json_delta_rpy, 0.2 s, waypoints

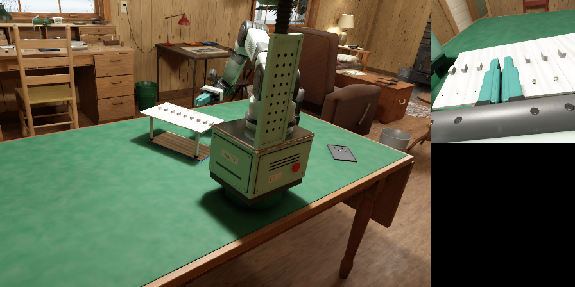R 430 -64 943, -34 93 -14, 94 34 1, 6. Camera -661 738 1392, 69 -58 -42, -61 -79 8

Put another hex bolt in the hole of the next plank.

{"arm": {"position": {"x": 5.4, "y": 9.3, "z": -14.0}, "rotation": {"roll": -0.1, "pitch": -0.4, "yaw": -0.5}, "grip": 0.00}}
